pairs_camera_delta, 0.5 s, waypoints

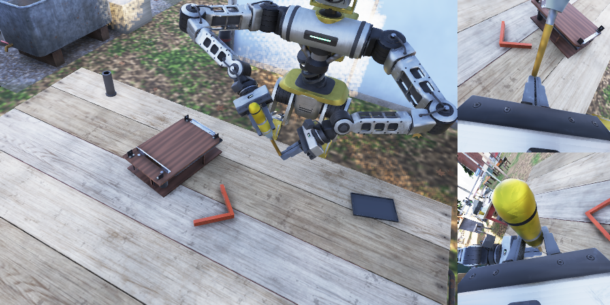R 113 -72 1031, 38 90 -20, -88 42 21, 33. L 185 9 1123, -77 49 41, -7 -70 71, 1. Base. Camera 921, 6 -71 -70

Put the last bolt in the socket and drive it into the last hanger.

R: position x=+1 y=+0 z=+1 rotation rx=+0.1 ry=-0.1 rz=+0.0 grip=-10 | L: position x=-1 y=-2 z=-2 rotation rx=-0.1 ry=-0.3 rz=+0.4 grip=-1 | base forward=+0 left=+0 turn_left=+0.0
